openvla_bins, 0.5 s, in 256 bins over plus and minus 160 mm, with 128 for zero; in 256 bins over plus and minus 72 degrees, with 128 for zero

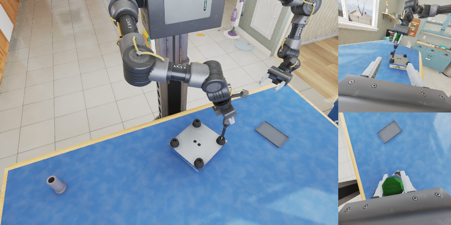R 259 23 885, 43 50 75, 27 72 -64, 32. L 489 -134 1013, -73 56 -39, -68 -54 49, 70. Base. Camera 929, -2 -66 -75

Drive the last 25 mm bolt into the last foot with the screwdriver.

128 131 130 128 128 128 0 128 128 128 128 128 128 161 128 128 128
